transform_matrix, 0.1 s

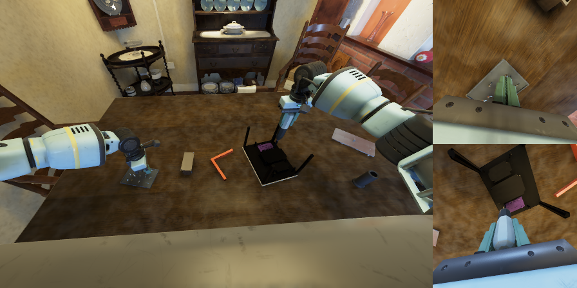R 601 -339 206, 0 0 -100, 0 100 0, 33. L 497 286 45, 0 -1 -100, -95 -32 1, 2. Base. Camera 145 -5 629, 64 -4 -77, -6 -100 0
right matrix: -1.000 -0.001 -0.004 0.601 -0.001 1.000 -0.001 -0.339 0.004 -0.001 -1.000 0.206; gripper: 0.033
left matrix: 0.324 -0.946 -0.004 0.497 -0.946 -0.324 -0.010 0.286 0.008 0.007 -1.000 0.045; gripper: 0.002
base: 0.000 0.000 0.000

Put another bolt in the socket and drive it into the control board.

right matrix: -1.000 -0.001 -0.005 0.601 -0.001 1.000 0.000 -0.340 0.005 0.000 -1.000 0.210; gripper: 0.022
left matrix: 0.294 -0.956 0.000 0.492 -0.953 -0.293 -0.072 0.270 0.069 0.022 -0.997 0.047; gripper: 0.000
